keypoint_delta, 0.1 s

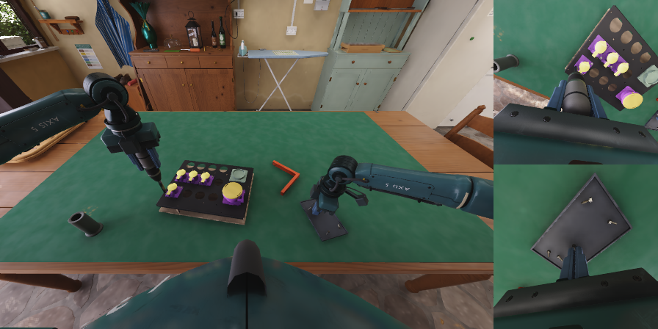R 245 520 304, -4 100 1, -29 0 -96, 2. L -286 335 346, 0 100 0, 96 0 26, 35. Base. Head 0 44. Camera 536, 0 70 72, 100 0 0

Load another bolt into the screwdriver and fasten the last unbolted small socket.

R500500500499500495502500504 L500501500491499498509499503 B500500500
